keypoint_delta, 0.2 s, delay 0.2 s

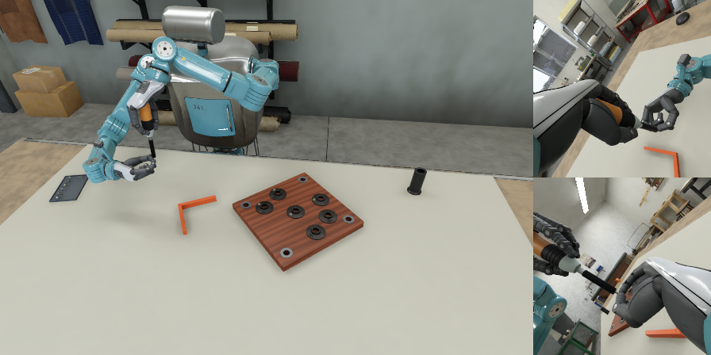R -363 593 832, 90 -16 40, 41 0 -91, 0, tips 18 40 106, 19 54 108, 6 45 64. L -361 477 827, 1 99 -11, 57 8 82, 21, tips 16 -22 125, 25 -60 126, 6 -56 125. Base. Camera 1550, -2 63 78, 100 3 0

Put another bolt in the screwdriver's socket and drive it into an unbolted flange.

R500500500498500504502500496t500503498i501497499m500500500 L500484490490498488507501513t502485497i498511496m500504499
